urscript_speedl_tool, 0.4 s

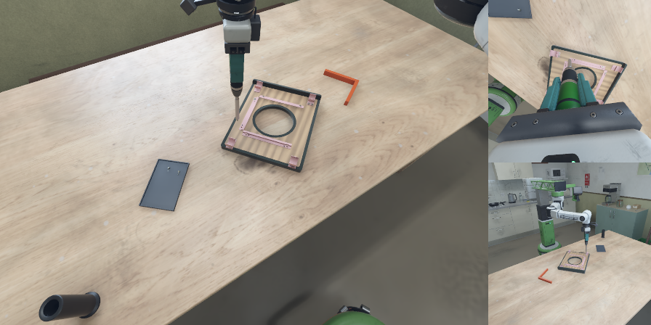R -17 326 443, -2 100 -1, -6 1 100, 31. Base. Head -31 59. Camera 558, 0 86 51, 100 0 0

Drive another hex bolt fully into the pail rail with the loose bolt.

speedl(in_tool([-0.018, 0.014, 0.040, 0.01, 0.01, -0.12]), a=5)
rq_move(255)
set_base([0.000, 0.000, 0.000])
set_head([0.00, 0.00])
